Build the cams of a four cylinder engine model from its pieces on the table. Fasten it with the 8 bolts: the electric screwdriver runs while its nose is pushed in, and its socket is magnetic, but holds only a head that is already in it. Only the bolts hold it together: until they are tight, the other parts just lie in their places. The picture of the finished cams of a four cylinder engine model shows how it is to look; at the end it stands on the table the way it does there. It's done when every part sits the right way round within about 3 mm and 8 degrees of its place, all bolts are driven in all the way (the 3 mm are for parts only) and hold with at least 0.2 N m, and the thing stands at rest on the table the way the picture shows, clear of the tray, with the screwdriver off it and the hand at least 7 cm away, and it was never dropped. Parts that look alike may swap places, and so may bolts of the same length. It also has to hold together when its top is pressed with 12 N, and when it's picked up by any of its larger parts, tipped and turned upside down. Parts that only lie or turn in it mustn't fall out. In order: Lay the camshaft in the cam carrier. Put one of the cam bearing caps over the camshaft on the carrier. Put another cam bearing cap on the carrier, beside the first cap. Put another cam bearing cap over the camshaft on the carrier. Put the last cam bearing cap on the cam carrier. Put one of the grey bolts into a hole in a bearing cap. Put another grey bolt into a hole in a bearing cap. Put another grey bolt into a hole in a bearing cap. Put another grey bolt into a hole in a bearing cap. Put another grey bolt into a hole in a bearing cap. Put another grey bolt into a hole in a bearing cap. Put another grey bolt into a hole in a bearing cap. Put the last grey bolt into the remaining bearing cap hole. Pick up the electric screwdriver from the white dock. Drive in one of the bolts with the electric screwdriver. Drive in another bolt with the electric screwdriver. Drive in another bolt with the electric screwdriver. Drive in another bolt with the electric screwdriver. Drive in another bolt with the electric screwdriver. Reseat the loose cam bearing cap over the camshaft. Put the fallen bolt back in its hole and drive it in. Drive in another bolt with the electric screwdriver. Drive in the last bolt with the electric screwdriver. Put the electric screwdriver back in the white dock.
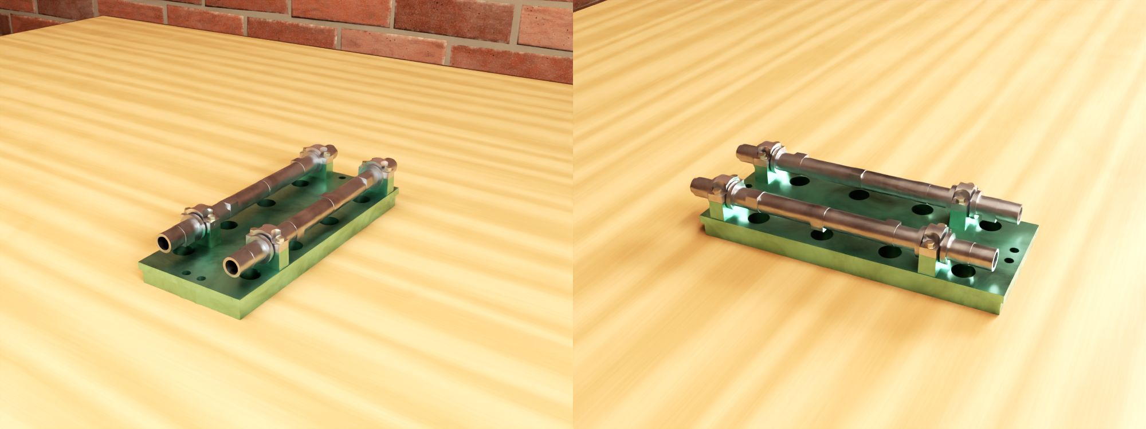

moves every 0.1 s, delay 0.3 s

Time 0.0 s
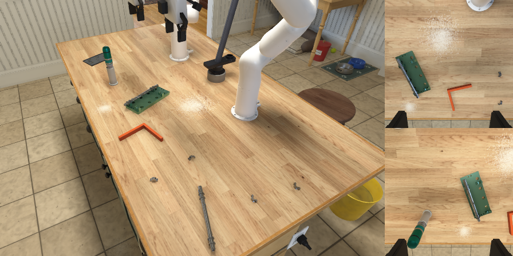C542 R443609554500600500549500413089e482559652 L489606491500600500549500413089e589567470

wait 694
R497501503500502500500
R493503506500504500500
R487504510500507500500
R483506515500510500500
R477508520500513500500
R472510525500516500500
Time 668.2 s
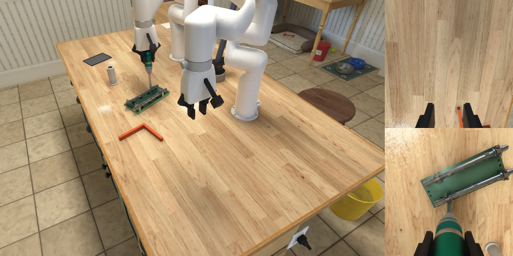C542 R452653539500600499411500454037e488559634 L507635414500600500417500445034e567559502

R501504501
R501502501
R501500500
R501499500
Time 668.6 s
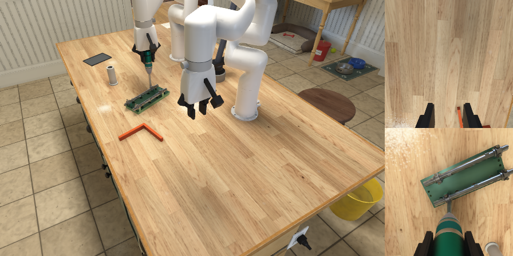C542 R452653539500600499411500454037e488559634 L507635414500600500417500445034e567559502

R500498500
R500498500
R500497499
R500496499
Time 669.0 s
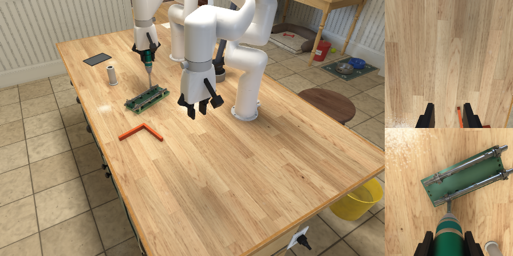C542 R452652538500600500411500455037e488559634 L507635414500600500417500445034e567559502

R500495499
R500494499
R500494500
R500496501
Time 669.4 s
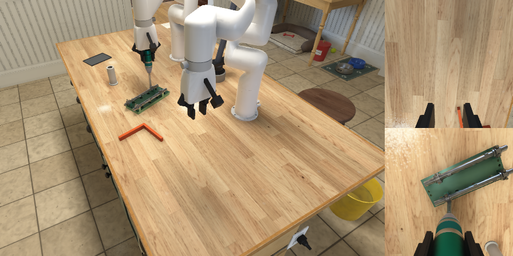C542 R452652538500600500411500455037e488559634 L507635414500600500417500445034e567559502

R500494501
R501492501
R502492498
R505494495
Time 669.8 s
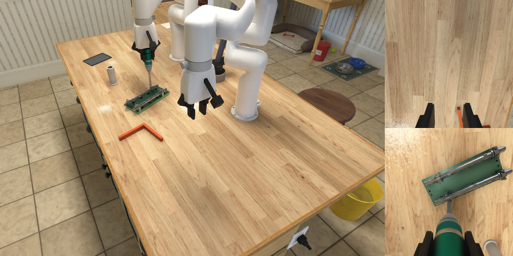C542 R452650538500600500411500454037e489559635 L507635414500600500417500445034e567559502

R507495493501500499500
R508495493
R505497495
hold
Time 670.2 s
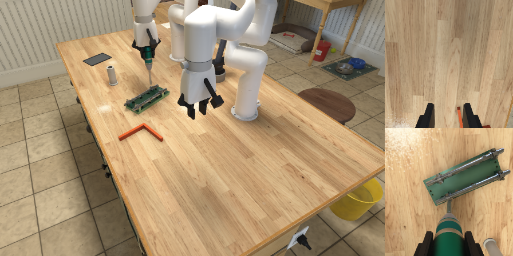C542 R453647538500600500411500455037e489559635 L507635414500600500417500445034e567559502

hold
hold
hold
hold
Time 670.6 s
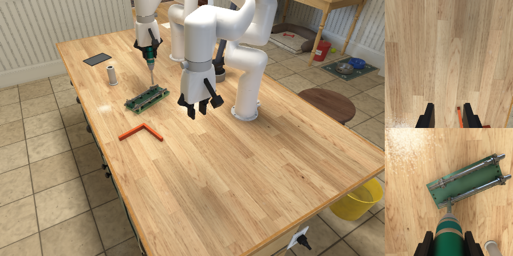C542 R455646535501600501411501455037e488559634 L507635414500600500417500445034e567559502

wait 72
R501500499
R501502497
R501504497
R500503499
R501504500
R501504500
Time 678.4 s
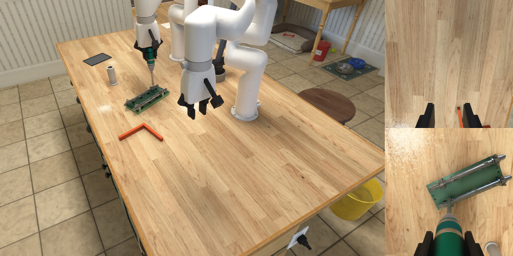C542 R456647535501600501411501455037e488559633 L507635414500600500417500445034e567559502

R501504500
R500502500
R500502501
R500502501
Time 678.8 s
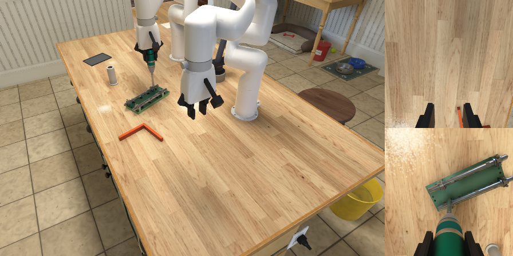C542 R456649535501600501411501454037e487559632 L507635414500600500417500445034e567559502

R500502502
R500503502
R500504502
R500505502
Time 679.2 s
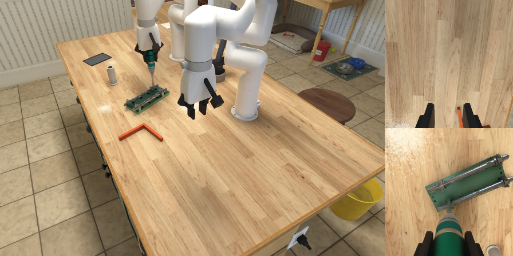C542 R456651535501600500411501454037e487559632 L507635414500600500417500445034e567559502

R501505502
R501505502
R501506502
hold
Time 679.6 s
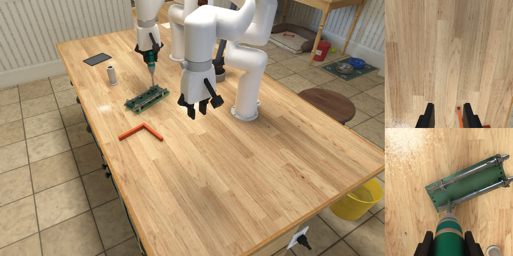C542 R456651535501600500411501455037e487559633 L507635414500600500417500445034e567559502

hold
hold
hold
R500505502
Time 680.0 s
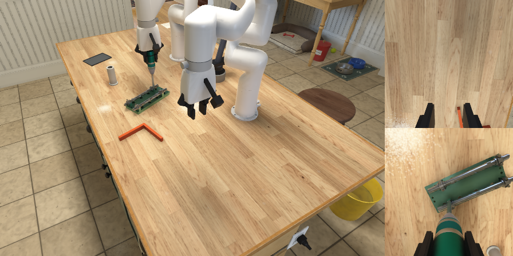C542 R456651535501600500411500455037e487559633 L507635414500600500417500445034e567559502

R500506502
hold
hold
hold
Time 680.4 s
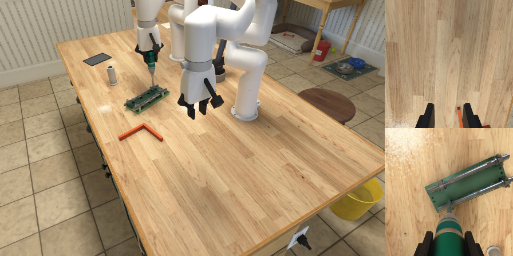C542 R456652535501600500411500454037e487559633 L507635414500600500417500445034e567559502

R501506502
hold
hold
hold
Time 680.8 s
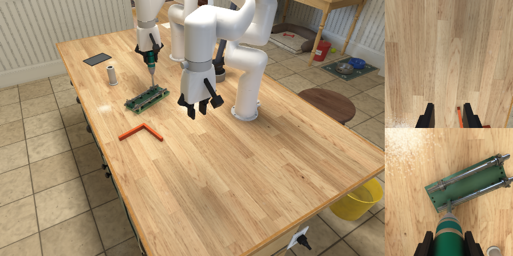C542 R456652535501600500411500455037e487559633 L507635414500600500417500445034e567559502

hold
R500506502
hold
hold
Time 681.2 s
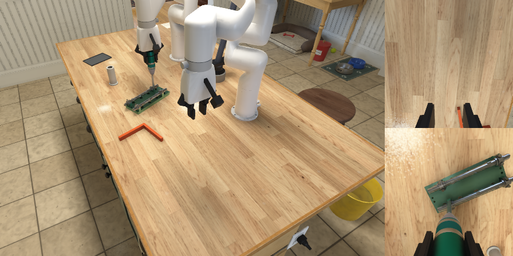C542 R456652535501600500411500454037e487559632 L507635414500600500417500445034e567559502

hold
R501505502
hold
hold
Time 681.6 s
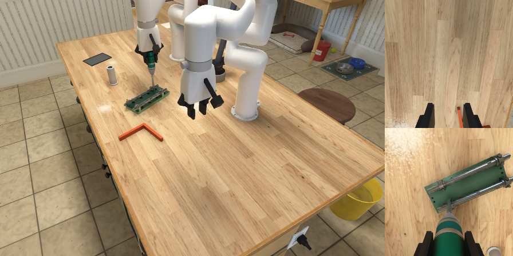C542 R456652535501600500411501454037e487559632 L507635414500600500417500445034e567559502

hold
R500506502
hold
hold
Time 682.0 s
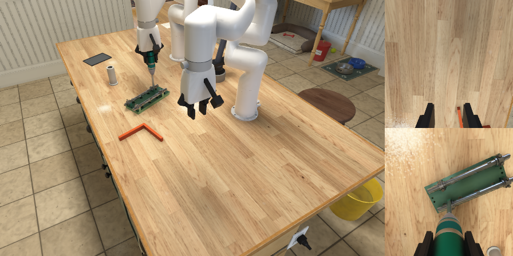C542 R456652535501600500411500454037e487559632 L507635414500600500417500445034e567559502

hold
hold
hold
hold
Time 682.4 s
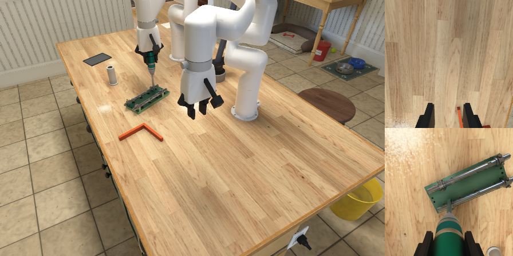C542 R456652535501600500411501454037e487559632 L507635414500600500417500445034e567559502

R501506502
hold
hold
hold
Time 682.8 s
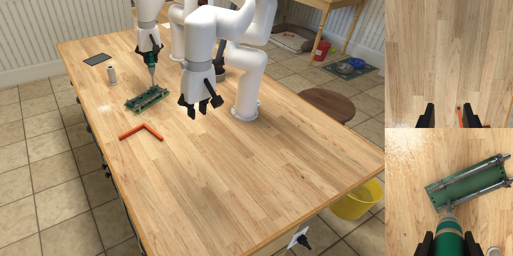C542 R456652535501600500411501454037e487559632 L507635414500600500417500445034e567559502

hold
hold
R500506502
hold
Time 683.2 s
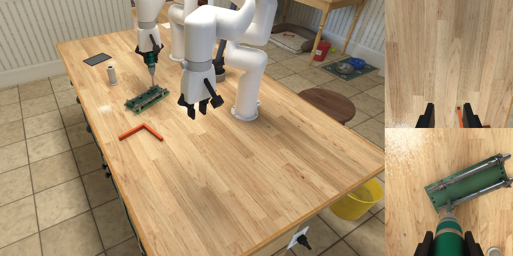C542 R456653535501600500411500454037e487559632 L507635414500600500417500445034e567559502

hold
R501506502
hold
R500506502
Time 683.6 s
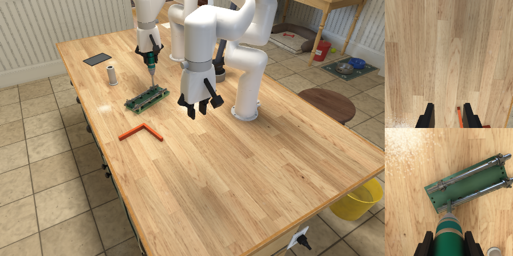C542 R456653535501600500411501454037e487559632 L507635414500600500417500445034e567559502

hold
hold
hold
hold
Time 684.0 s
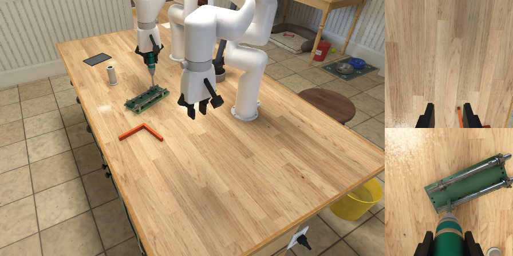C542 R456653535501600500411501454037e487559632 L507635414500600500417500445034e567559502

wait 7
R501505502
R501502502
R501500501
R501499500
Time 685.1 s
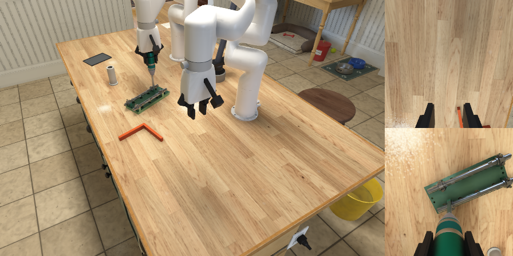C542 R456653535501600500411501454037e486559632 L507635414500600500417500445034e567559502

R500499500
R500498500
R500497499
R500496499
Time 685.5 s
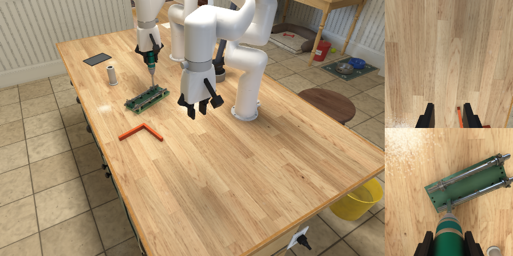C542 R456652535501600500411501455037e487559632 L507635414500600500417500445034e567559502

R500495499
R500494499
R500495500
R500496501
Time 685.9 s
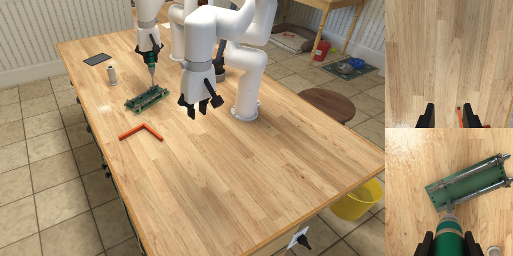C542 R456652535501600500411501455037e487559632 L507635414500600500417500445034e567559502

R500494501
R500492501
R502492499
R504495496
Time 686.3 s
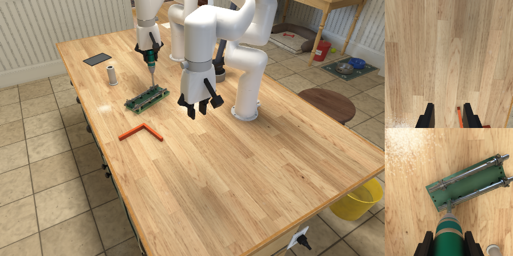C542 R456650535501600501411501455037e487559632 L507635414500600500417500445034e567559502

R509496493
R513496491
R514495489
R511496491
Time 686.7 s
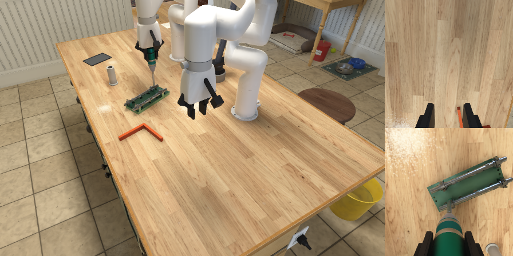C542 R457648534501600501411501455037e487559633 L507635414500600500417500445034e567559502

R507497495
R503498498
hold
hold
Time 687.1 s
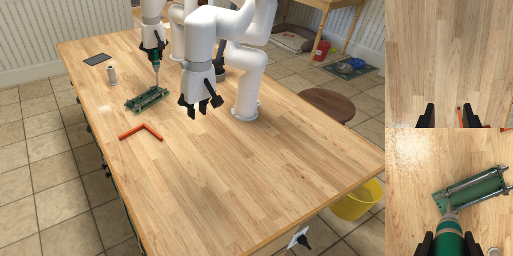C542 R463646530501600501411501455037e486559631 L507635414500600500417500445034e567559502

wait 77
R501501499
R501503498
R501504499
R500503499
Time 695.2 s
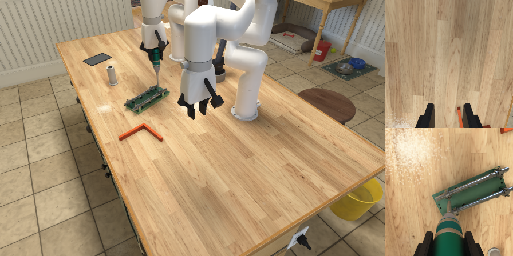C542 R463646530501600500411501455037e486559631 L507635414500600500417500445034e567559502

R500503499
R500503500
R500503500
R500503500
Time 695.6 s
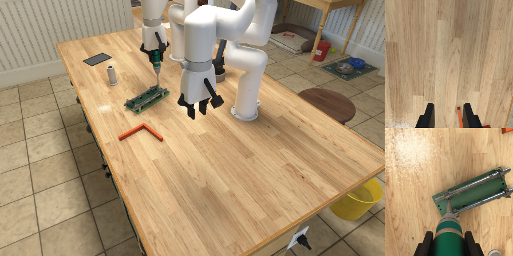C542 R463648529501600501411501455037e485559630 L507635414500600500417500445034e567559502

R500503501
R500501501
R500502501
R500503501
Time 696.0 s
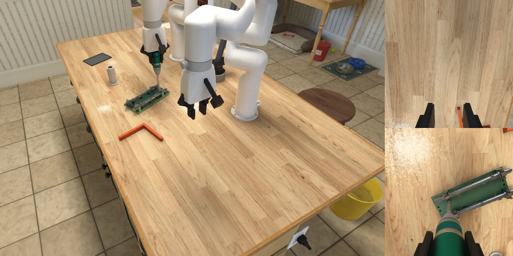C542 R463650529501600501411501455037e485559629 L507635414500600500417500445034e567559502

R500505501
R500505501
R500506502
R500506502
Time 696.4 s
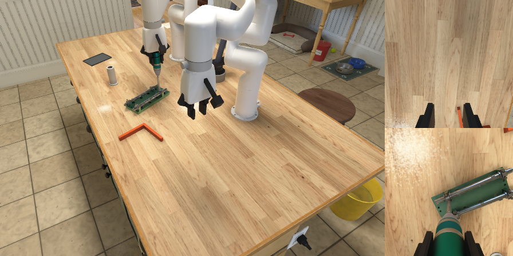C542 R463650529501600500411501454037e485559629 L507635414500600500417500445034e567559502

R500506502
R500506502
hold
R500506502
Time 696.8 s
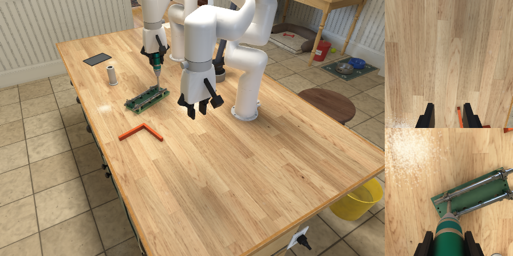C542 R463651529501600499411500454037e485559630 L507635414500600500417500445034e567559502

hold
hold
hold
hold
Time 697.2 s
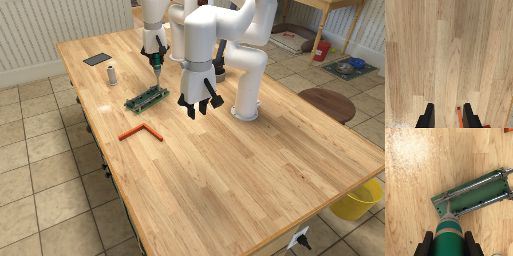C542 R463651529501600500411501454037e485559629 L507635414500600500417500445034e567559502

R500506502
hold
hold
hold
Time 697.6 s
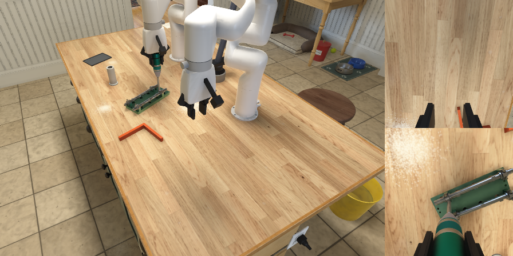C542 R463652529501600500411501454037e485559629 L507635414500600500417500445034e567559502

hold
R500506502
hold
hold
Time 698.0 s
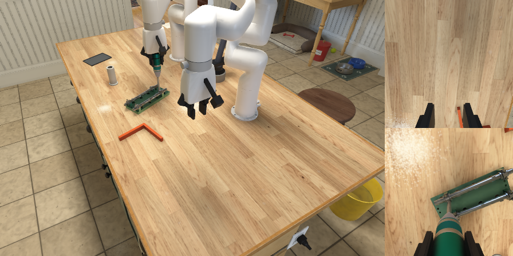C542 R463652529501600500411501454037e485559629 L507635414500600500417500445034e567559502

hold
hold
R500506502
hold
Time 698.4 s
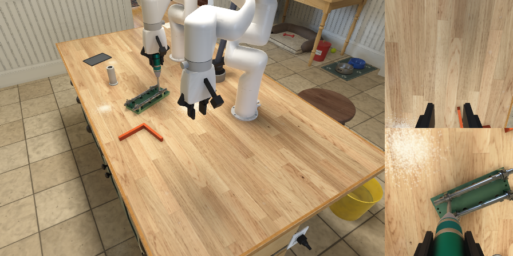C542 R463652529501600500411501454037e485559629 L507635414500600500417500445034e567559502

hold
hold
hold
R500506502
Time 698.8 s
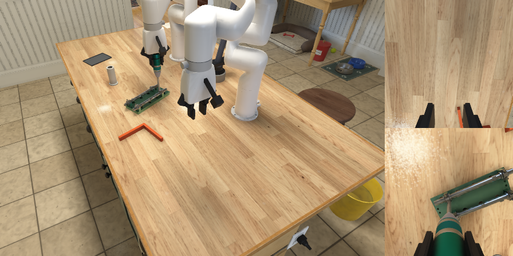C542 R463652529501600500411501454037e485559629 L507635414500600500417500445034e567559502

hold
R500506502
hold
R500506502
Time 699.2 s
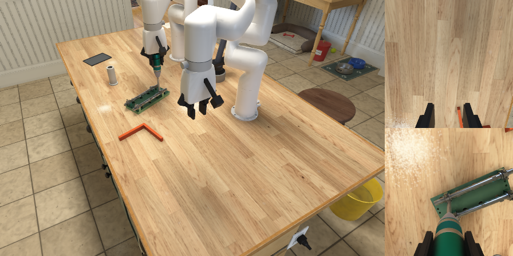C542 R463652529501600500411501454037e485559629 L507635414500600500417500445034e567559502

hold
R500506502
hold
R500506502
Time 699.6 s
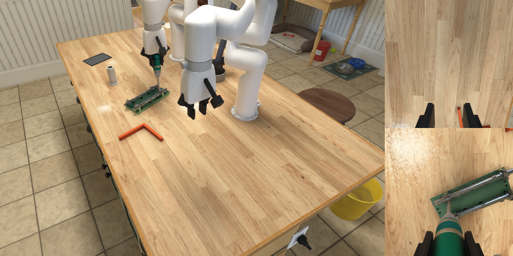C542 R463652529501600500411501454037e484559629 L507635414500600500417500445034e567559502

hold
hold
R500506502
hold
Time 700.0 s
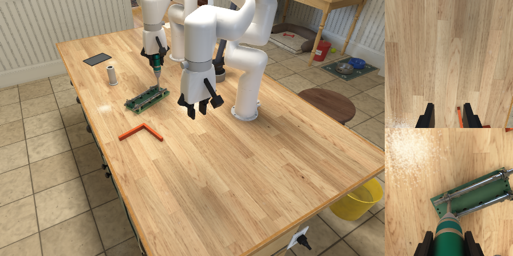C542 R463653529501600500411501454037e484559629 L507635414500600500417500445034e567559502

hold
R500506502
hold
hold
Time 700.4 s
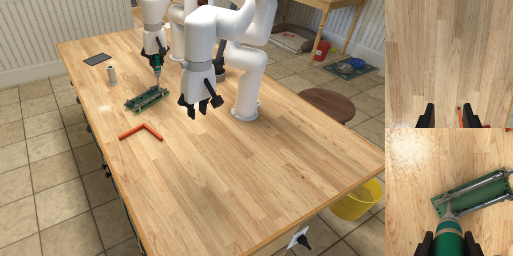C542 R463653529501600500411501454037e484559629 L507635414500600500417500445034e567559502

hold
R500506502
hold
hold
